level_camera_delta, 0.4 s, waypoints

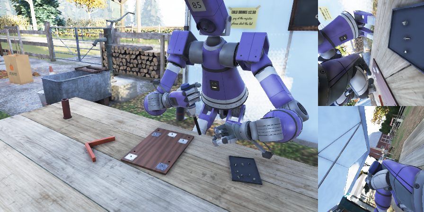R 164 219 781, 93 -36 5, 3 -7 -100, 0, tips 34 65 102, 20 38 68, 5 37 67, -9 34 61. L 199 418 733, -87 47 14, -20 -9 -98, 2, tips 18 -34 106, 18 -59 107, 7 -44 70, -10 -40 66. Base. Camera 498, 0 35 94, 100 0 0

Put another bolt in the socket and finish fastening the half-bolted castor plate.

R491530591502491525500t499503499i502507490m501507491r498510493 L517499494501468484502t500502500i500499500m500500503r500500500
